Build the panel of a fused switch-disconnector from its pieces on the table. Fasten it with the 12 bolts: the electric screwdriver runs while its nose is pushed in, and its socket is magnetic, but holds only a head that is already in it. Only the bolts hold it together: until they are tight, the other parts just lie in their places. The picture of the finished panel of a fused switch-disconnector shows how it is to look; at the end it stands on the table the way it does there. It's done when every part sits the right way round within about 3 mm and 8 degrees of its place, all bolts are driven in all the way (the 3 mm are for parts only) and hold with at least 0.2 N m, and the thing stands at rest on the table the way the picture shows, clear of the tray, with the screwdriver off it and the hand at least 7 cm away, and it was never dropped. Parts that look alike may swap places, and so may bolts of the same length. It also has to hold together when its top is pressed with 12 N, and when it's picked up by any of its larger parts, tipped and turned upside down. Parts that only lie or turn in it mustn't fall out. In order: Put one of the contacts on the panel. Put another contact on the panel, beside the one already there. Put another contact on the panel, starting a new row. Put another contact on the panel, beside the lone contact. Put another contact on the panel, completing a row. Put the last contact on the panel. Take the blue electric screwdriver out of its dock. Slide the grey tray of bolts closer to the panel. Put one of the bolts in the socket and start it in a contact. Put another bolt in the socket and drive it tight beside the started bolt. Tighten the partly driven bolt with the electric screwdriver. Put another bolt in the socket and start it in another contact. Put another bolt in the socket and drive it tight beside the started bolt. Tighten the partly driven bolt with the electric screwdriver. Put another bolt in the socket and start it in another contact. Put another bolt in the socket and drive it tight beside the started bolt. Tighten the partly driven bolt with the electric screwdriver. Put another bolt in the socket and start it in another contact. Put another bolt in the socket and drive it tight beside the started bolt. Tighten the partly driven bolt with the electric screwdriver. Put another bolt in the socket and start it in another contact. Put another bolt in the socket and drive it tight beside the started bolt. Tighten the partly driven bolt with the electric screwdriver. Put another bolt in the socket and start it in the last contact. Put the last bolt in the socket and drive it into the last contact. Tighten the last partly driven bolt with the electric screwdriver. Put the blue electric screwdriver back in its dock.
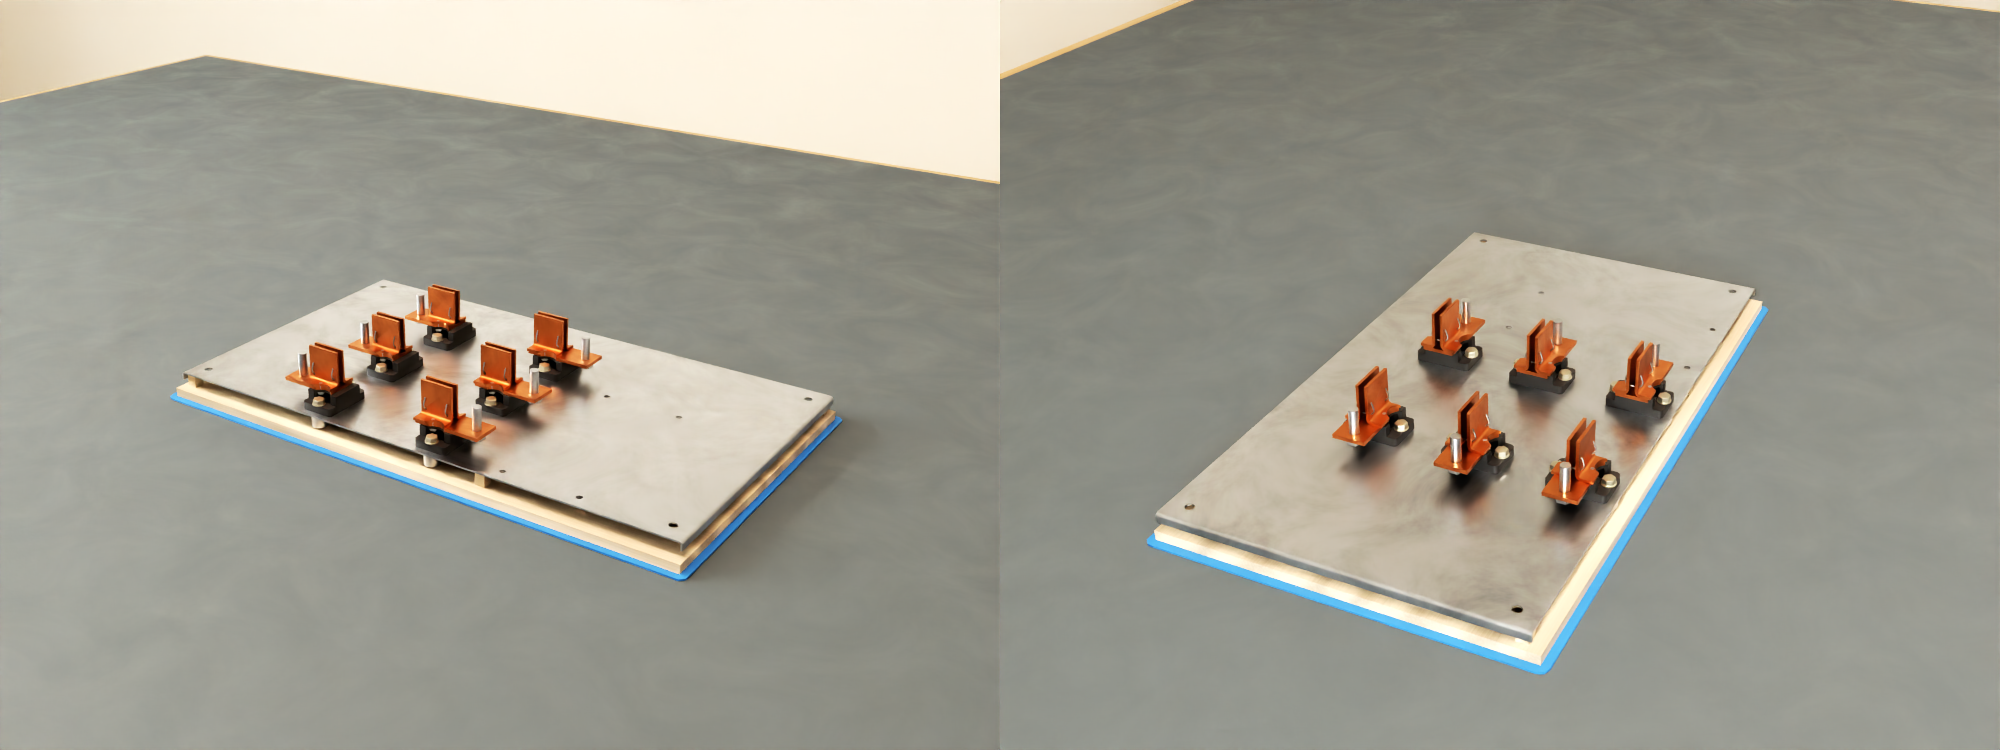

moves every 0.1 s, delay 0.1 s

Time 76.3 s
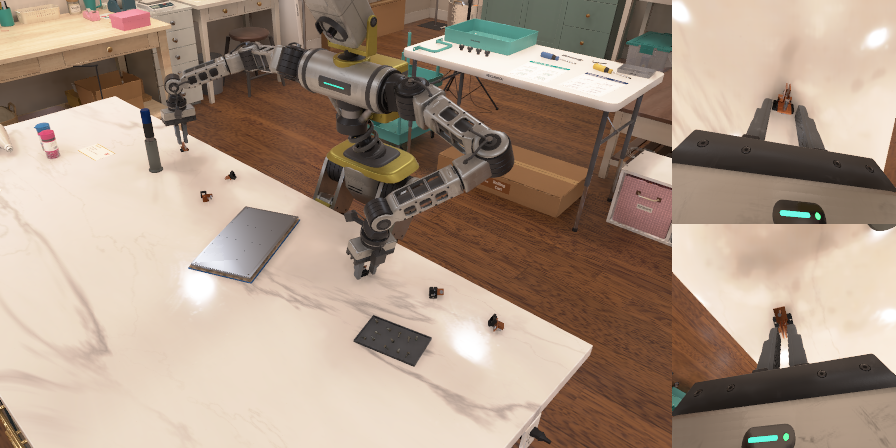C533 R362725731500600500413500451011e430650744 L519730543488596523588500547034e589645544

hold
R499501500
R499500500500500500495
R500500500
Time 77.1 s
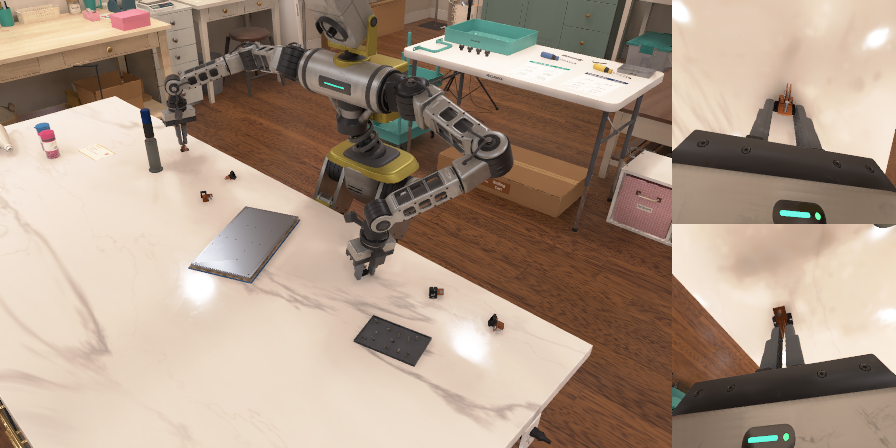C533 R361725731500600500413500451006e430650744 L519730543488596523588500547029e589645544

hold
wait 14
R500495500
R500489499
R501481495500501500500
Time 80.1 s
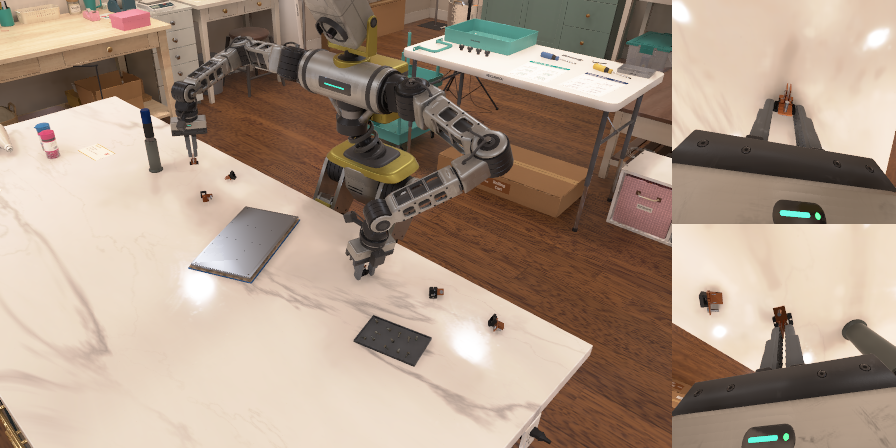C533 R383714680500600500402500479006e423644741 L519730543488596523588500547029e589645544

R521498452500509500500
R522498452500509500500
R522498451499509500500
R520498450499509500500
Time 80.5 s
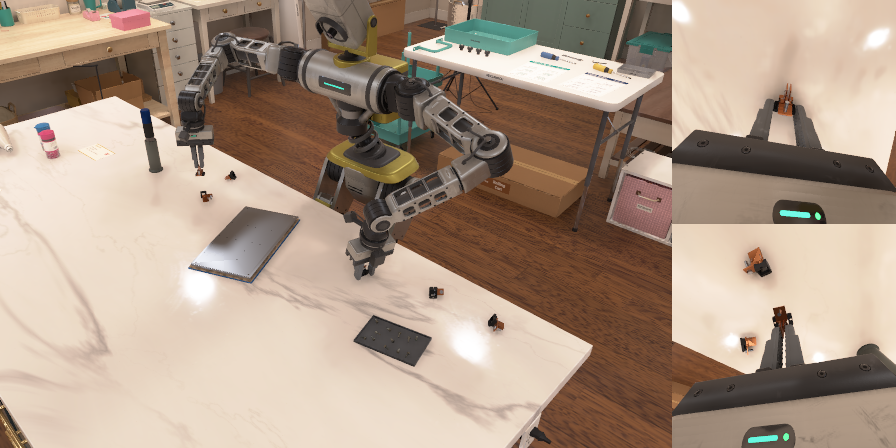C533 R393713660500600500400500492006e411638729 L519730543488596523588500547029e589645544

R519497449500509499500
R519497448500508500500
R520499450499508500500
R521499451499509500500
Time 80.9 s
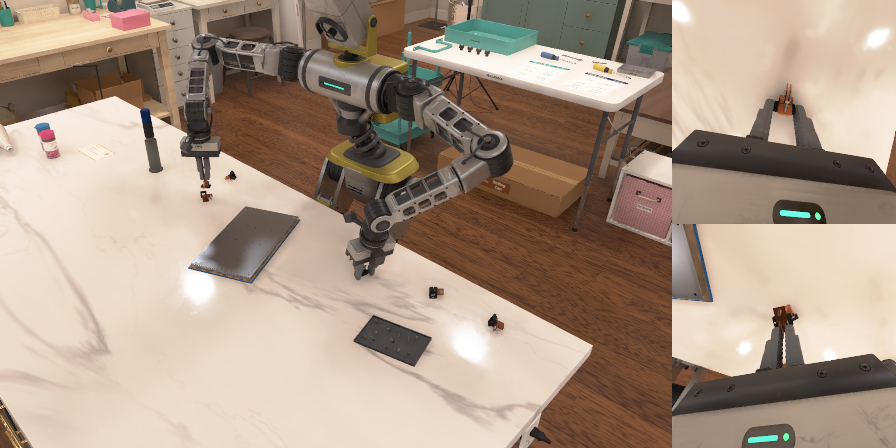C533 R402712638500600500400500504006e399634708 L519730543488596523588500547029e589645544

R521498451500509500500e489493446
R520498450500508500500
R518498450499508500500
R518498450499509500500
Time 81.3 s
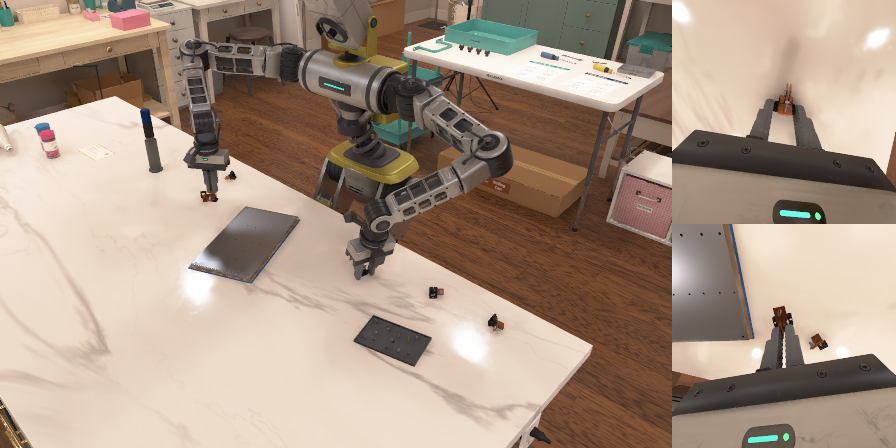C533 R411712617500600500401500517006e395631685 L519730543488596523588500547029e589645544

R518497451500509500500
R518497451500508500500
R517499452499508500500e512500453
R514509464499506500500
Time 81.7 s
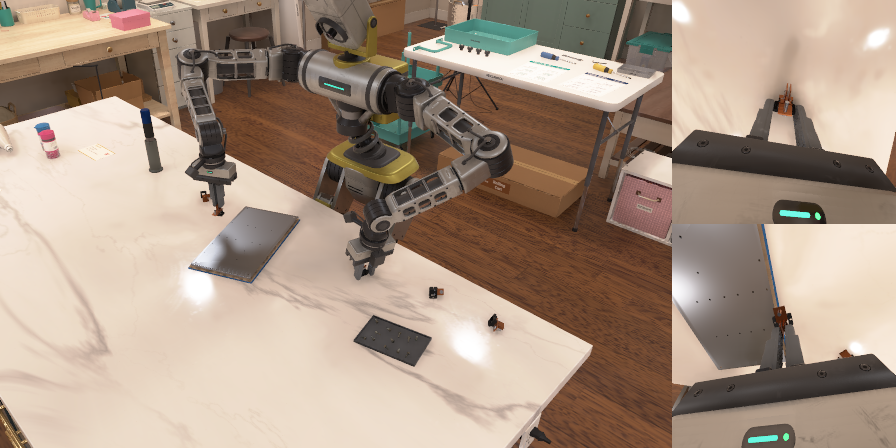C533 R419711595500600500404500529006e397632663 L519730543488596523588500547029e589645544

R509521481
R504522493500501500500
R502514498
R501506500
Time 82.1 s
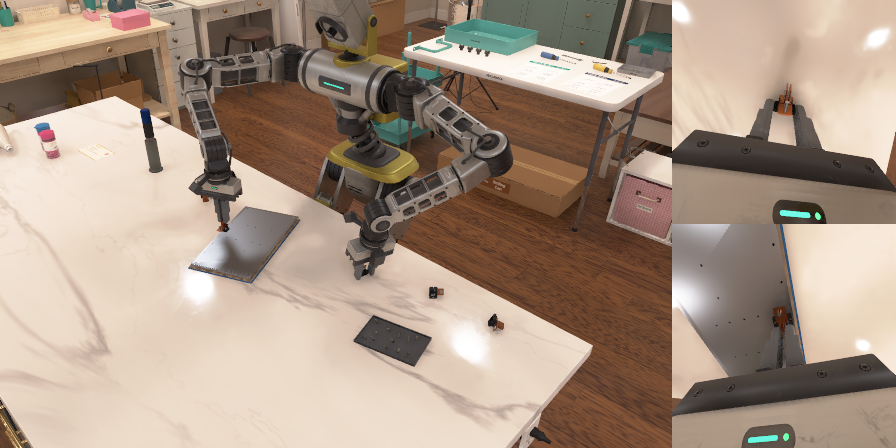C533 R423718588500600500406500534006e401636651 L518730543488596523588500547029e588645544

R500502500499500500500
hold
R500500500
hold
hold
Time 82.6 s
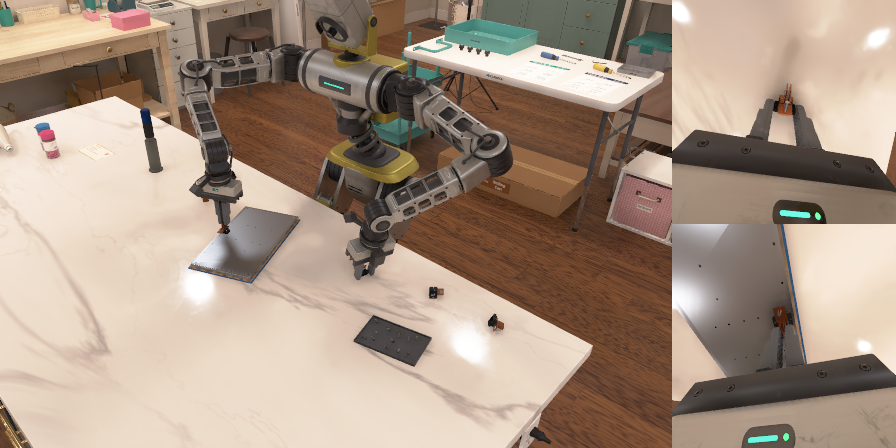C533 R423719588500600499406501534006e401637651 L519730543488596523588500547029e588645544

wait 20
R499501498
R498503496
R499503496
R499503496
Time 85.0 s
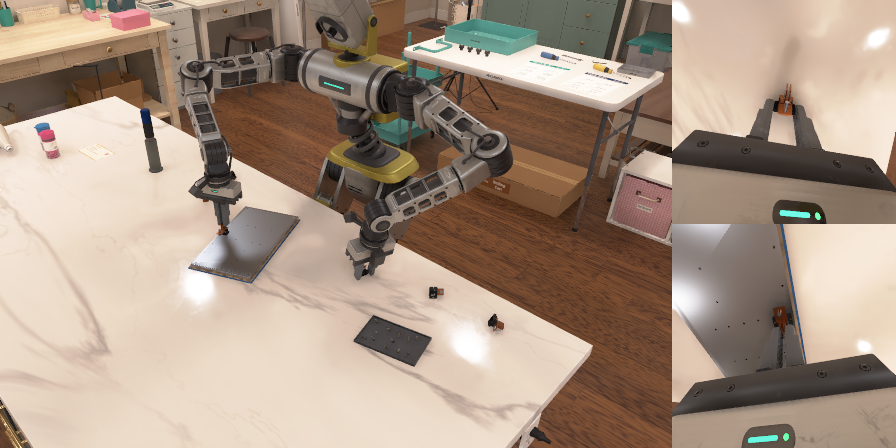C533 R423720587500600499406501534006e401637651 L518730543488596523588500547029e588645544

R499502497
R499502497
R500502498
R501502499
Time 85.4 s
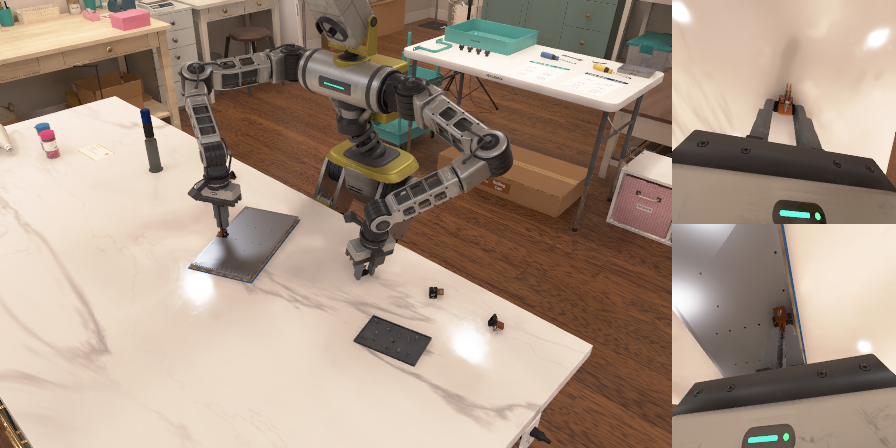C533 R422721585500600499406501534006e402638650 L518730543488596523588500547029e588645544

R500503500
R500503501
hold
R500501500501500500507
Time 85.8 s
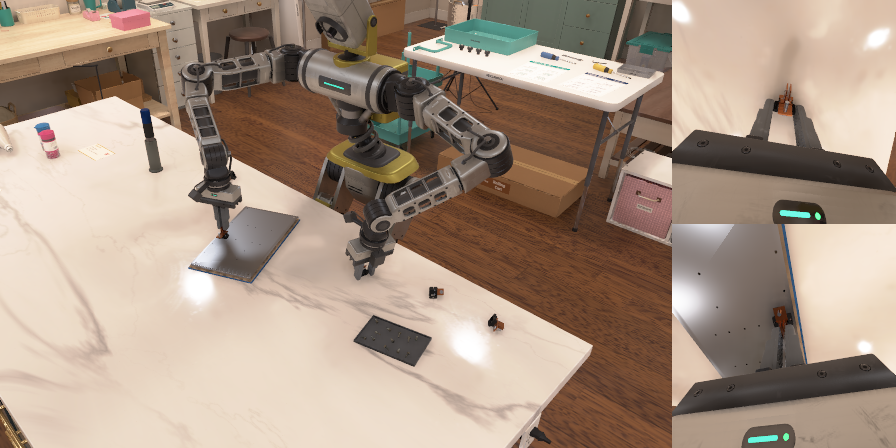C533 R423722586500600499406501534006e402639649 L518730543488596523588500547029e588645544

R500501500
hold
hold
R500500500500500500511
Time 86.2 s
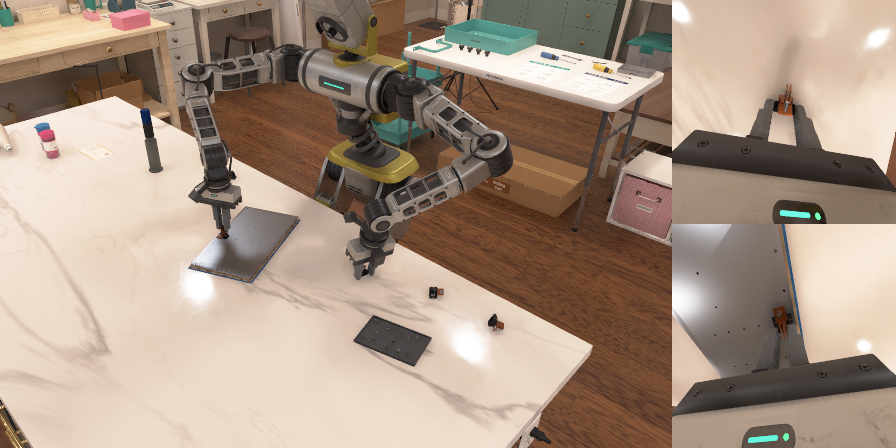C533 R423722586500600500406500534013e402639649 L518730543488596523588500547029e588645544

hold
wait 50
R500495500 L500498500
R500488500499500500500 L500493500
R506480503494494500500 L498484501
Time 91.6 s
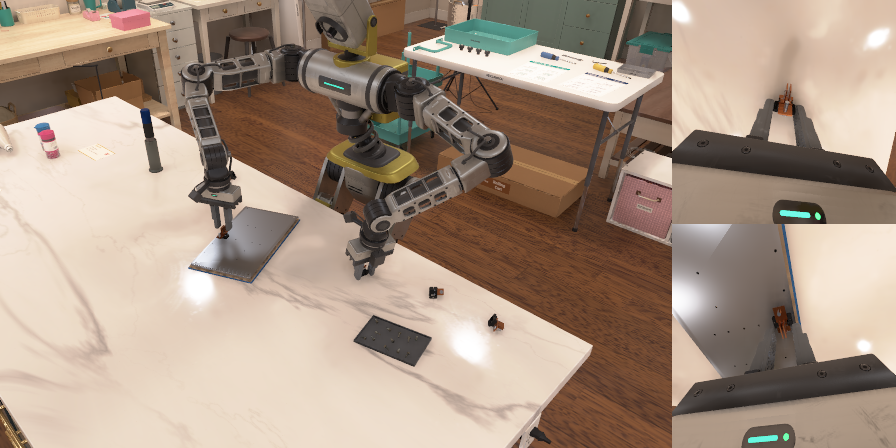C533 R423721586500600500406500534024e402638649 L519730543488596523588500547029e589644544

R515474507487485500500 L495476503501500501500
R523471510481478500500 L482476511504501502500
R529470513477474499500 L468481521507501503500
R532471514475471499500 L458485528509501504500
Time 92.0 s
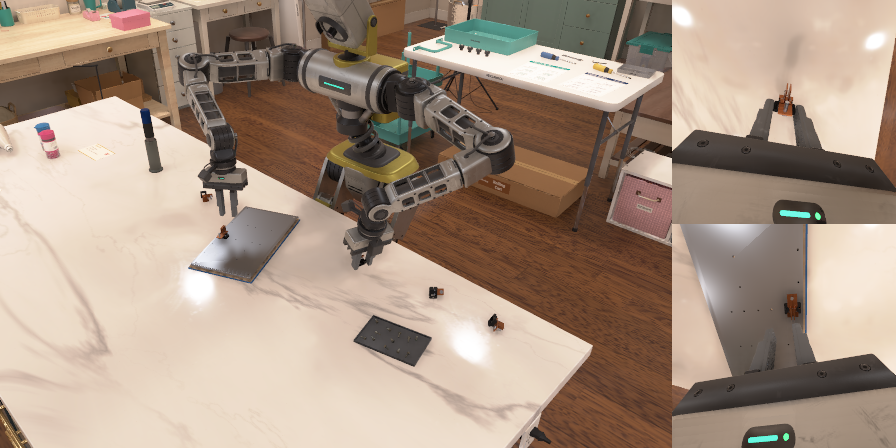C533 R428711588502599483401504515024e398633659 L515721545486596526588500547029e589643544

R533471514475471499500e493497548 L456487531510501505500
R533474512477473499500 L456488530510500505500e468505488
R531480507479475499500 L456487528510500505500
R523492500485483499500 L455486527509501505500
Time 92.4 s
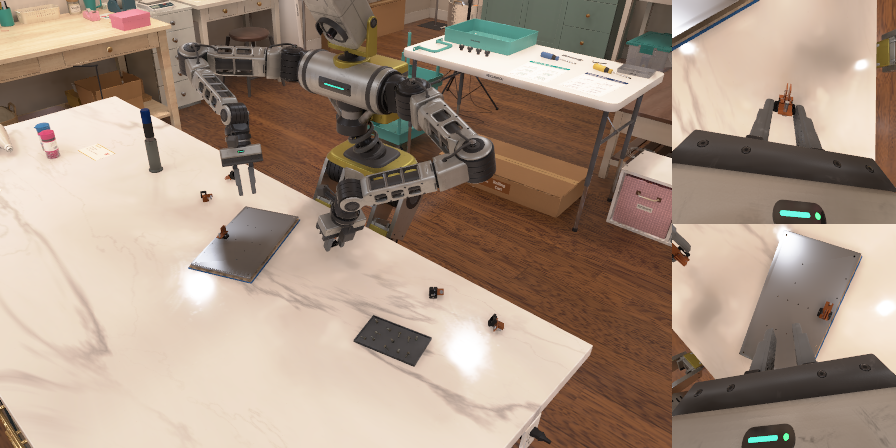C533 R442698594517586453404503471024e395632679 L497715557481590539589499546029e576646538

R512505495493492499500 L456486528510501505500
R505508494 L456486527510501505500
L456486527510500505500
L456486527509500505500
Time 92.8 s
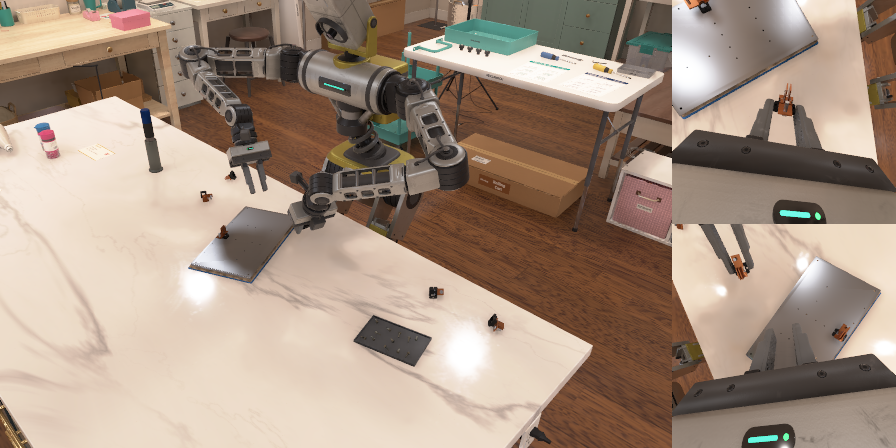C533 R449698593526579445410499456024e394635681 L477709568475582551590499545029e561649535

L458488527509501505500e465507502
L460491526508501505500
R500501500500500500505 L464495525507500504500
L475502521505500503500
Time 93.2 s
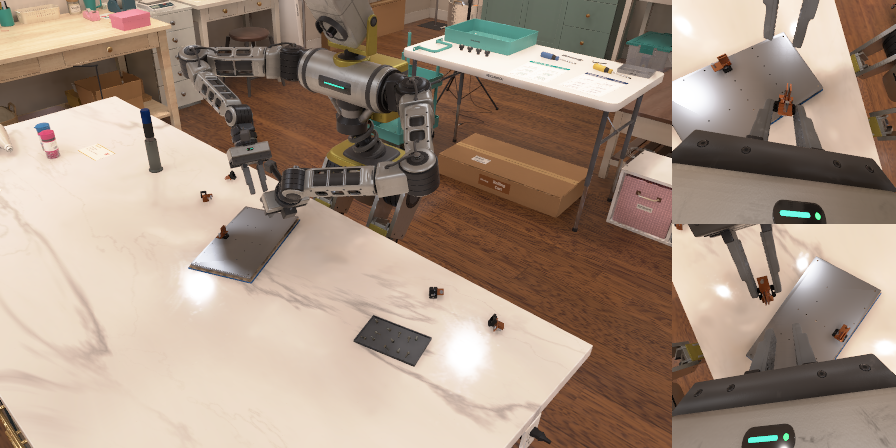C533 R448698593526579445410499456024e394635681 L459704580471573562590499543029e545652535

L487508514
R500499500500500500497 L496508507
hold
hold
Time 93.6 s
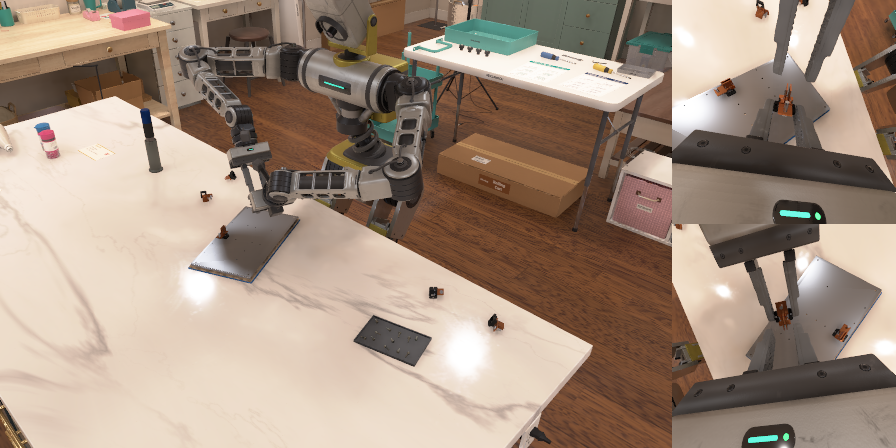C533 R448698593526579445410499456026e394635681 L452706586469569565590500543029e539656537

hold
hold
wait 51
R501502499501500499492
R502506495503500498500
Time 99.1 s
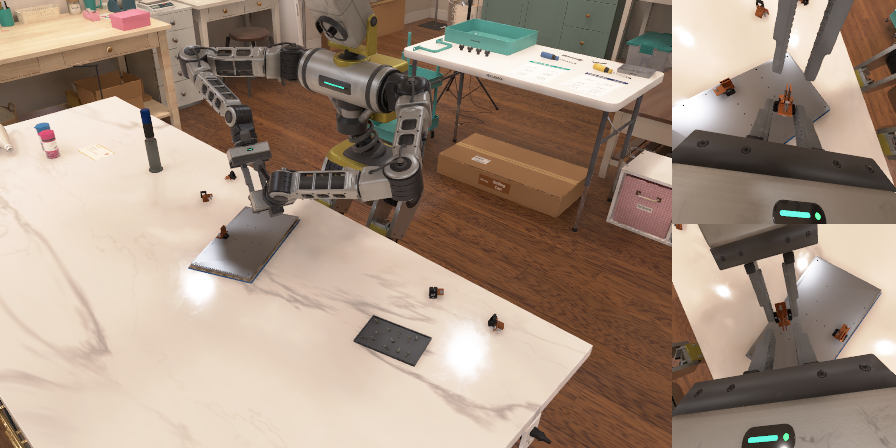C533 R448698593526579445410499456026e394635681 L452706586469569565590500543029e539656537

R503509493504500497497
R502507495503500498500
R501504497501500499497
R500503498
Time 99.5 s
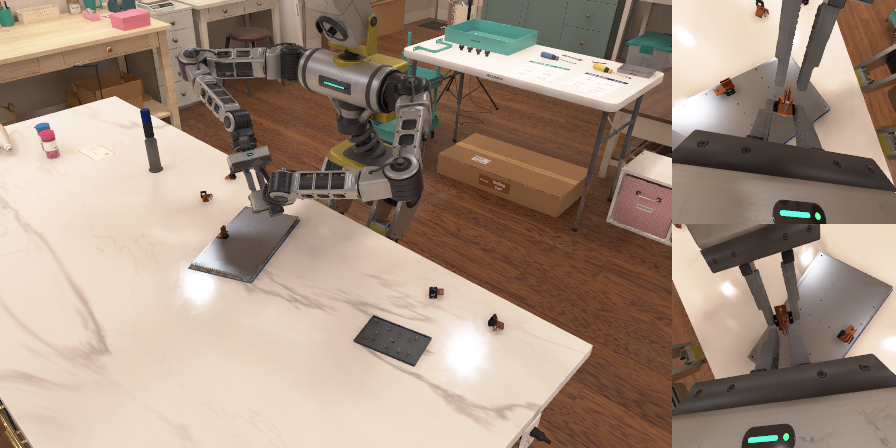C533 R449701591529580448410504456015e395636677 L452706586469569565590500543029e539656537

R500502499500500500497
R500502499
hold
hold
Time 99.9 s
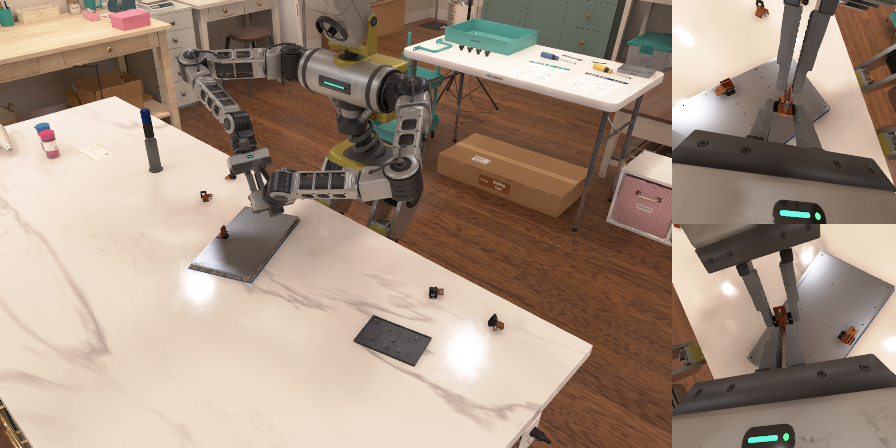C533 R449702590529581448410504456007e395636676 L452706586469569565590500543029e539656537

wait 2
R500500500500500500503
R500500500500500500503
R500500500500500500496
hold
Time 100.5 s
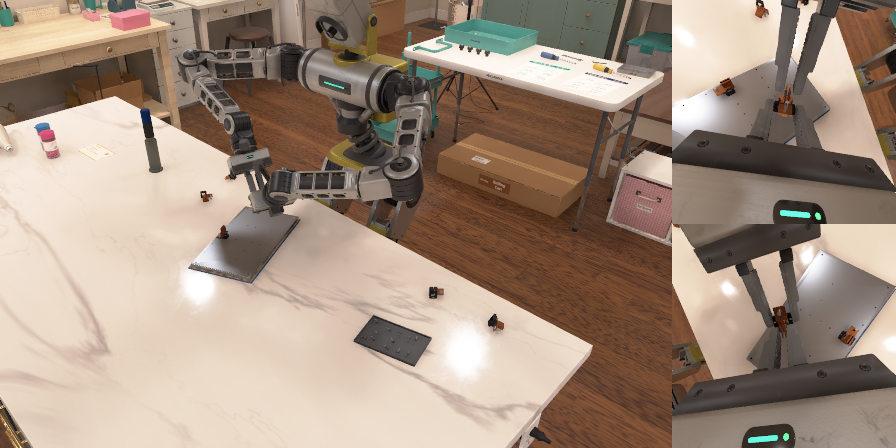C533 R450702590529581448410504456011e395636676 L452706586469569565590500543029e539656537

hold
hold
R500500500500500500497
hold
hold
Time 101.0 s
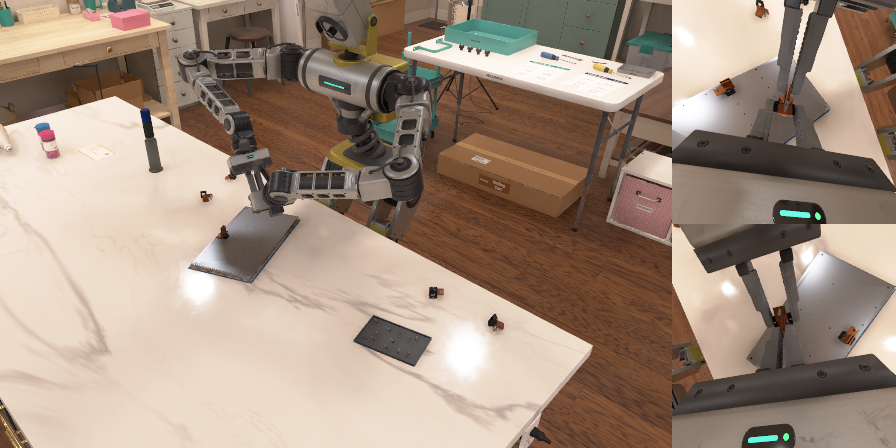C533 R450702590529580448410504456006e395636676 L452706586469569565590500543029e539656537

hold
hold
hold
hold
L500500500500500500518
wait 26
R500499500
R499496502 L502495495
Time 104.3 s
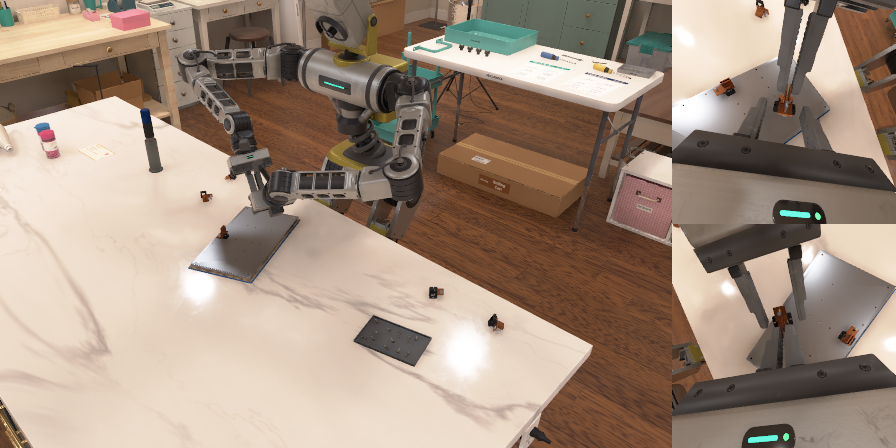C533 R450702590529581448410504456006e395636676 L452706586469569565590500543047e539656537

R497492505501501500500 L505490489
R492492504505507501500 L514486481498500500500
R487497501511513501500 L525485474497502499511
R484505494517520502500 L536492471494504499500
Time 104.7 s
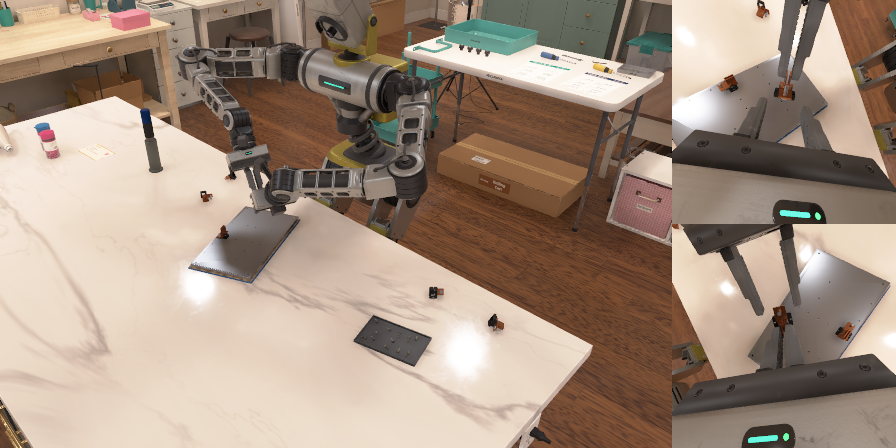C533 R448700592527582450408505460006e395635677 L455703582469570564590500543047e543654536

R483512489521525502500e506489460 L543502473491505498500
R483516487523527502500 L547508474490505498500e537487498
R484518488523527503500 L547510474490506497500
R485521488522526503500 L547509475490506497500
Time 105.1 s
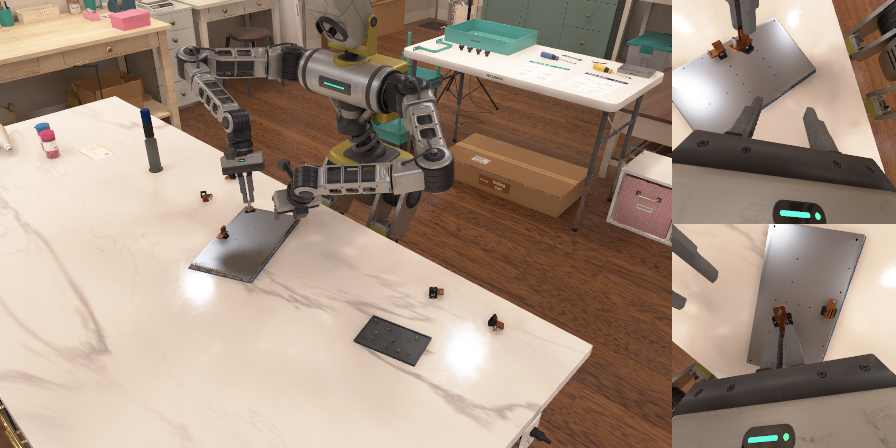C533 R441704588510595469401509495006e397631663 L472702570474578557593503537058e558649534

R486523488521525502500 L548509474489506498500
R490524492515518502500 L550510473489506498500
R495524496508509501500 L550510473490506497500
R498519499 L549509472490506497500
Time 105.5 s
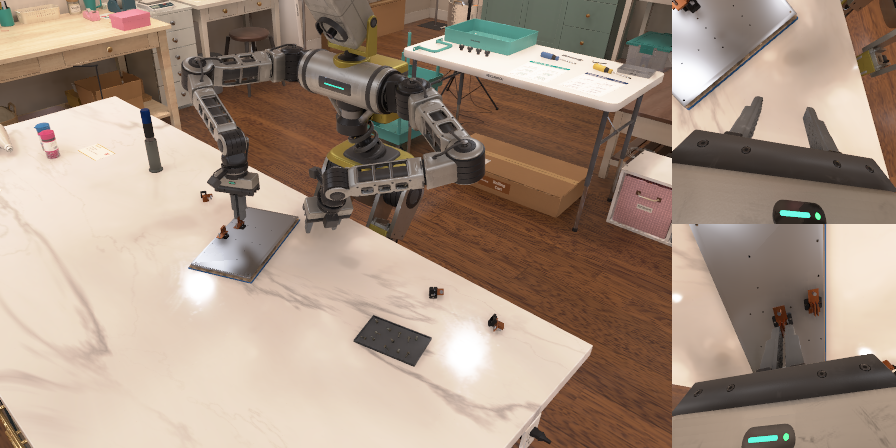C533 R435713583500600497405501531006e404634646 L493706559481587546596505529058e575645537

R500512500 L548509470490506497500
R500506500499500501500 L548508471489506497500
L548506473489506497500
L547507473490506498500
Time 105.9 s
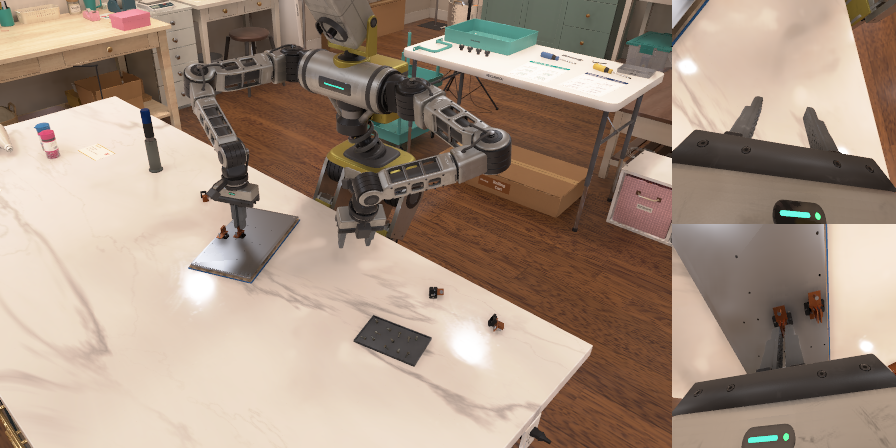C533 R435719583500600499406500534006e405637644 L515710547489593534598505519058e590642544

R500499500500500500500 L547508472490506498500
L547509472489506497500
L547508473489506497500
R500500500 L547509474489506497500
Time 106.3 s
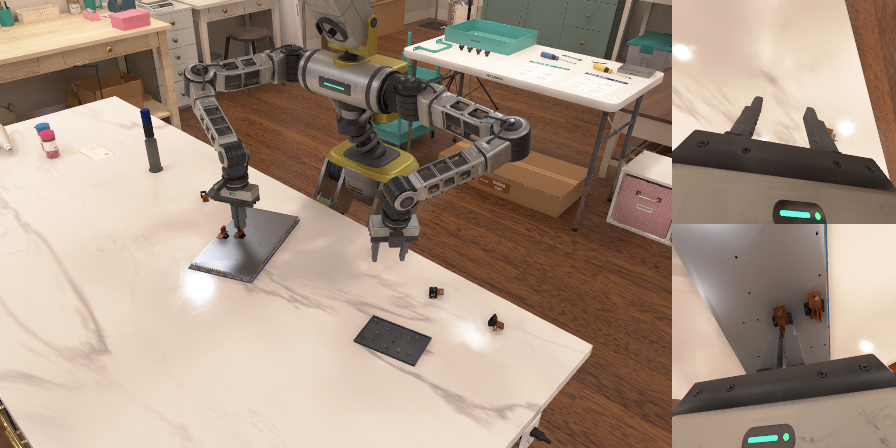C533 R435719583500600499406500534006e405637644 L535713536494598520599504510058e602639553

L547511475490506498500
L543511477491505498500
L537509480492504498500e513497516
Re501497499 L523509488494503499500
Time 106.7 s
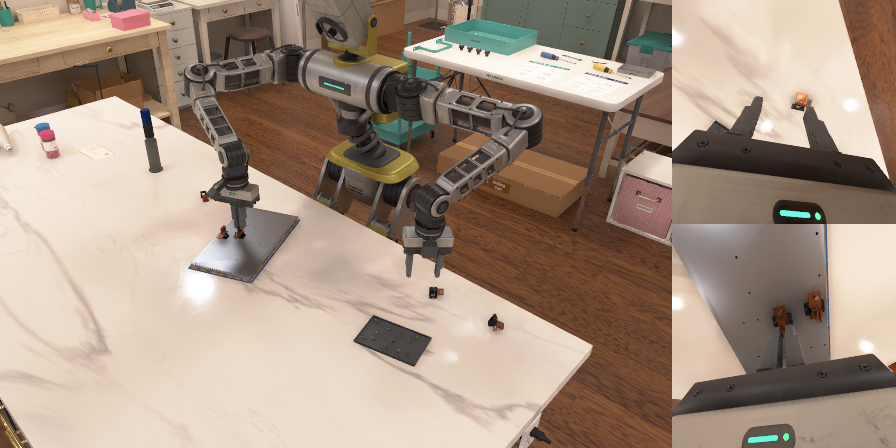C533 R435719583500600499406500534006e405637644 L555718525499600505600501501058e610635562

L509509495e502501502
Re500498499 L501506499
hold
hold
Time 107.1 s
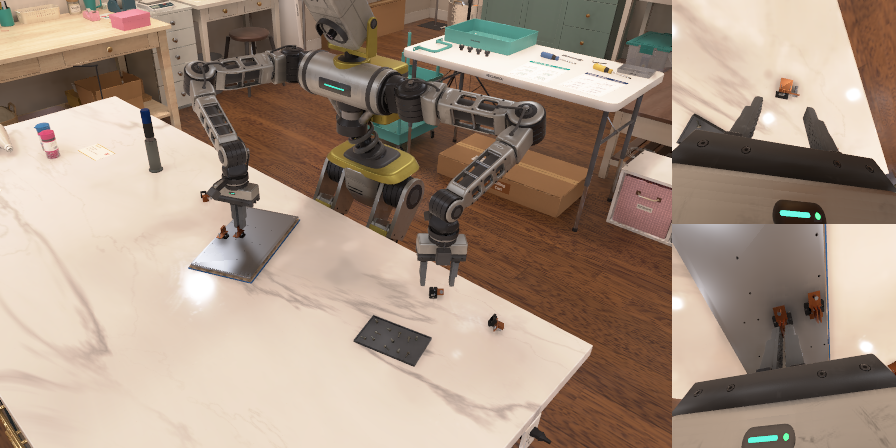C533 R435719583500600499406500534006e406636643 L561721522499600500600501498058e612635564

hold
hold
hold
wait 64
R500501499 L501503501500499500494
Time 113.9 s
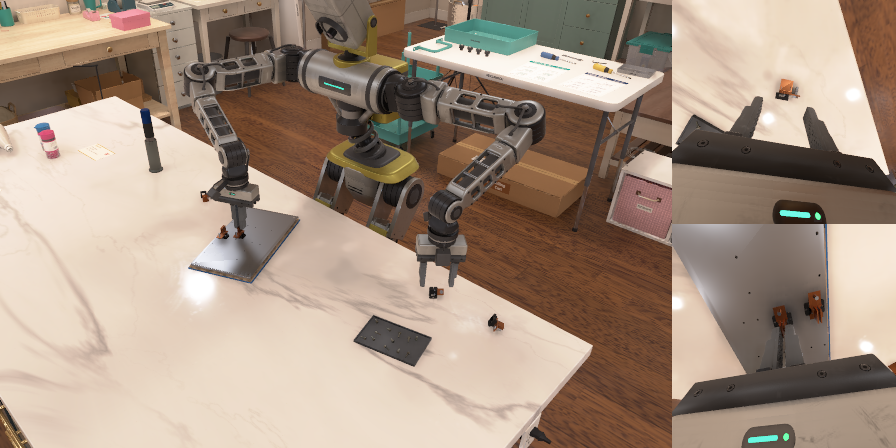C533 R435719583500600499406500534006e405637643 L561721522500600500600500498058e611635564

R499502497 L503513505
R499503496 L503520507500499500496
R499503496 L502521504
R499503496 L501518500500500500493
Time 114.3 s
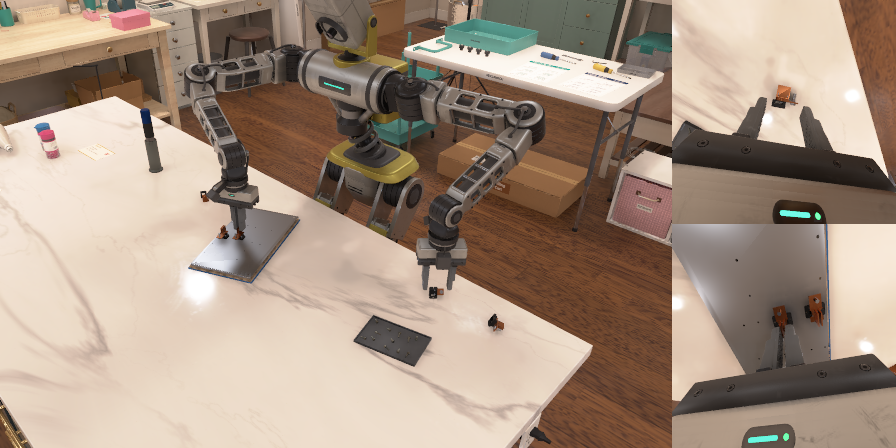C533 R435720582500600499406500534006e406637643 L562726524500600500600500499048e611635563

R499503498 L500511499
R500502500 L500505500500500500489
R500502502
hold
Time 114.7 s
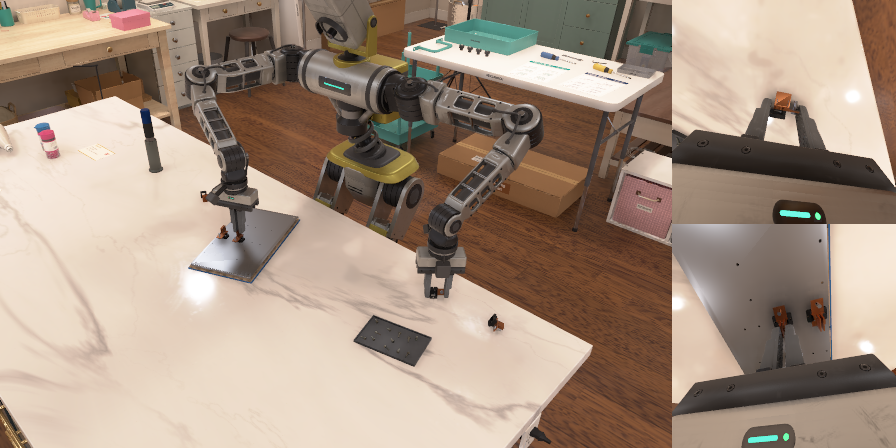C533 R434721581500600499406500534006e406638642 L562731524500600500600500499035e610636561

R500502500
R500502500500500500507 L500502500500500500494
hold
hold
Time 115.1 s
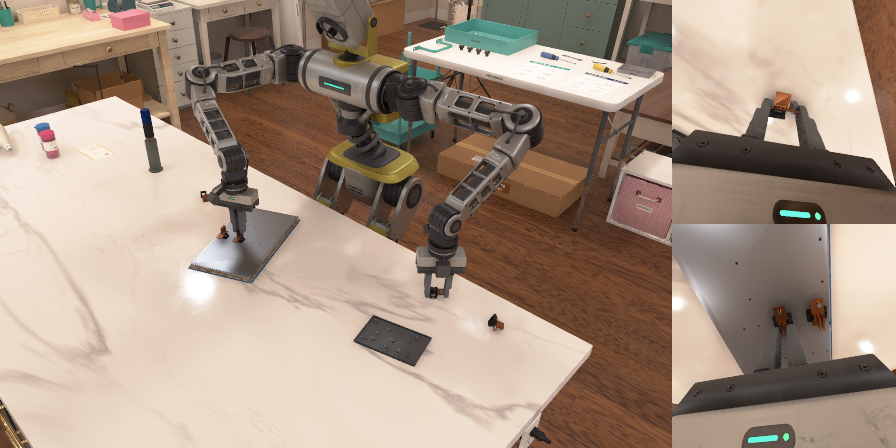C533 R434722581500600499406500534013e406638642 L562731524500600500600500500035e610636561

hold
R500500500500500500511
hold
hold
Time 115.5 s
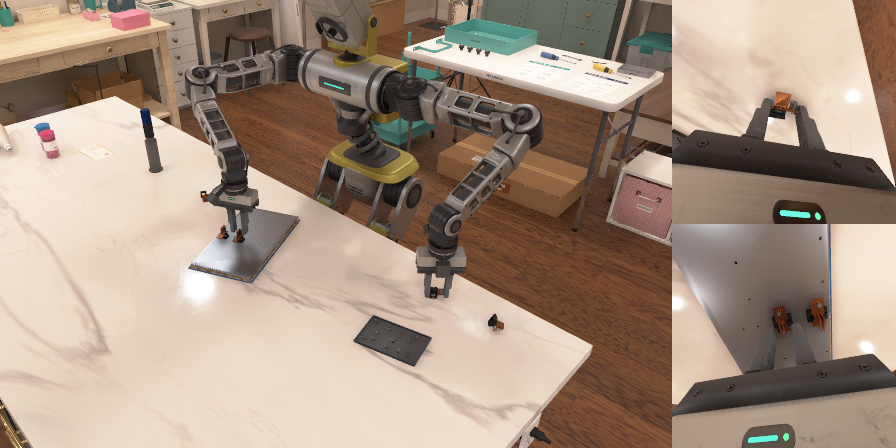C533 R434722581500600499406500534024e406638642 L562731524500600500600500500035e610636561

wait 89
R500498499 L500500501
R501493499 L500495501
R503485501498502498500 L497487501501499500500
R507477506495505492500 L491478504502498501500
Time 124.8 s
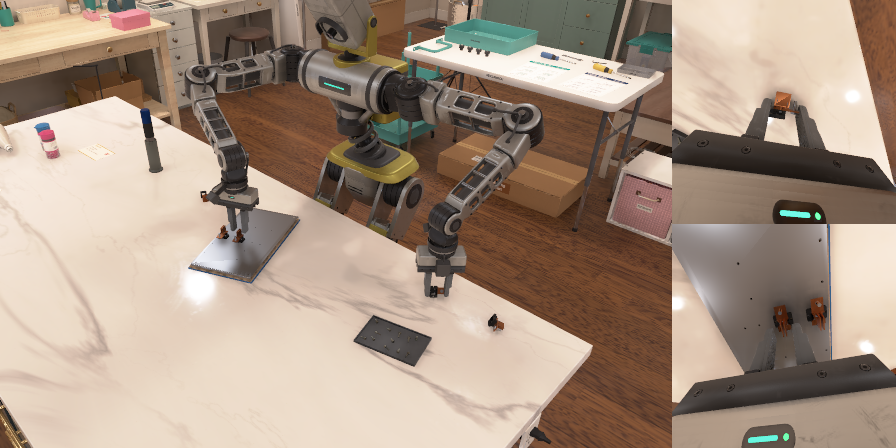C533 R435720581500600499406500534024e406638642 L562730524500600500600500500035e610635561

R510472510491508485500 L481476511505497502500
R512469514487512479500 L467482521510494504500
R514468517485514475500 L455489528515491506500
R516468518484515473500 L452492530516490506500
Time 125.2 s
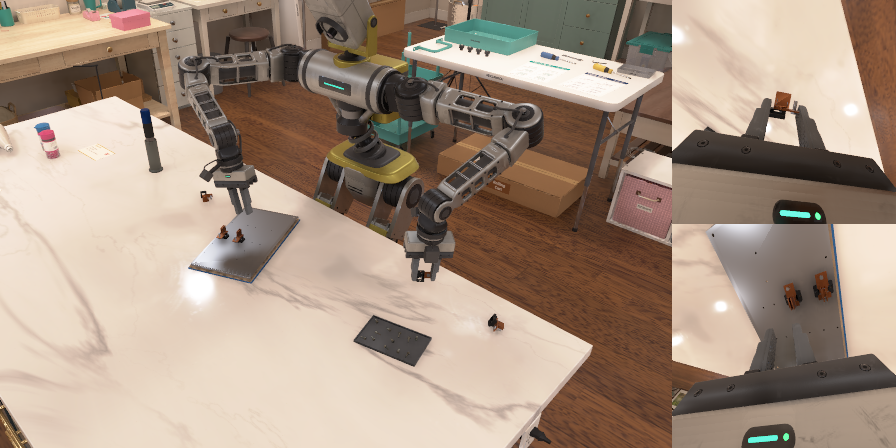C533 R439707586523596482415528545024e399636656 L552721530495599511600505507035e610635561

R517470516484514473500 L451492530516490506500
R516476510486512477500 L452492532516490507500
R514486503490509483500 L452492532515490507500
R512498497495505490500 L451493529515491507500e479505483
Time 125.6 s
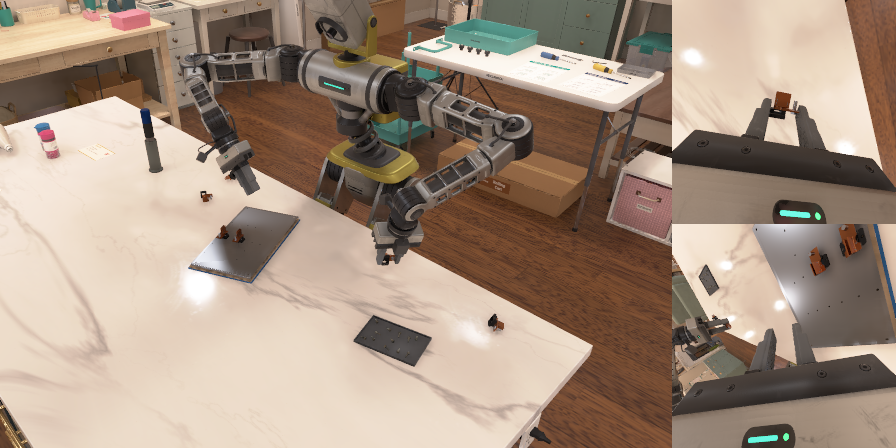C533 R446696592548576457442565549024e395641681 L530718543482593532597511524035e603639554

R509505495 L450492527516491507500
R504505497 L449491527516490507500
R501503500 L450490529515490507500e477508485
L451490529515490507500
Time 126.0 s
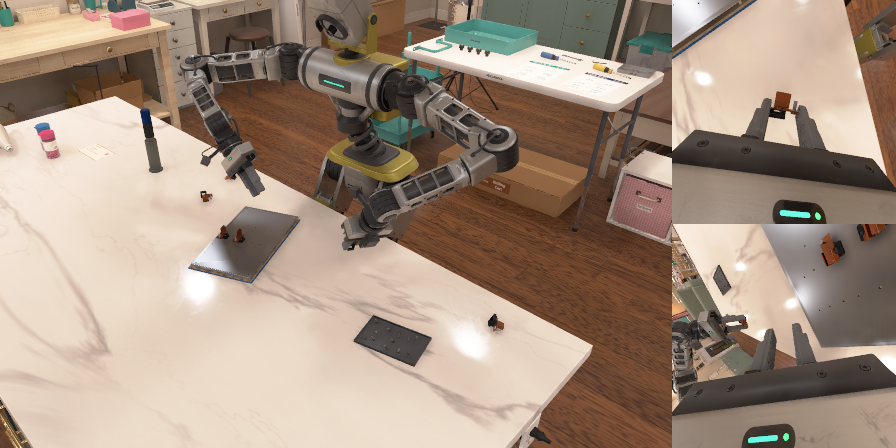C533 R449697591551572453447569549024e395642682 L508714555467581548591513540035e593643546

L451490528515490507500
L452491528515490507500
L451490528515490507500
L451488529515490507500
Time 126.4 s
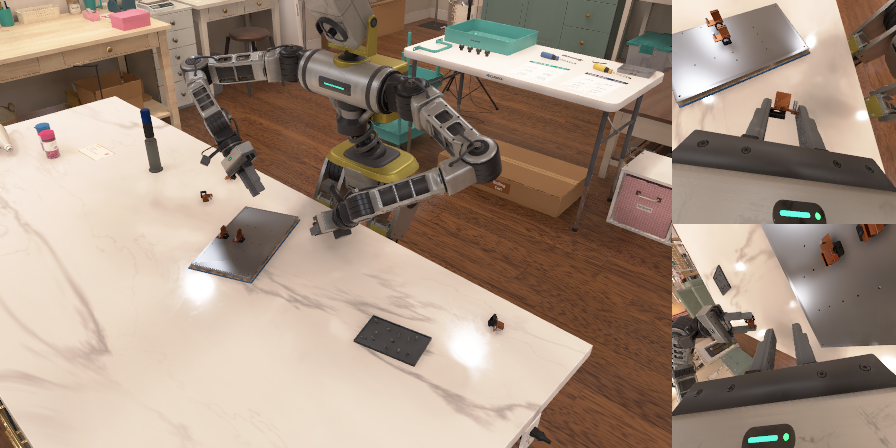C533 R449697591551572453447569549024e395643682 L487710567452565559583511555035e582647541

L450488529515490507500
L449489528515489507500e468519496
L450491527515490507500
L455494526512491506500
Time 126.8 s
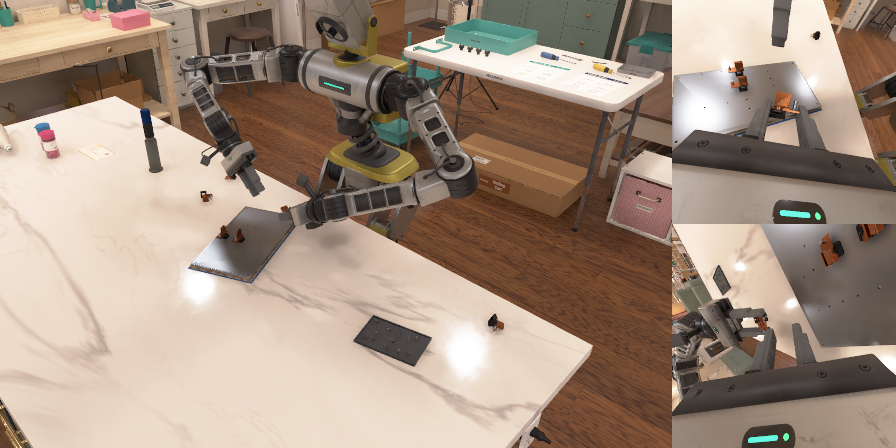C533 R449697591551572453447569549024e395643682 L465705580438546564573504568035e569655538

R500500500499500500505 L463498522509493504500
L475502517
R500500500 L487505510501499501500
R500500500500500500497 L495503504
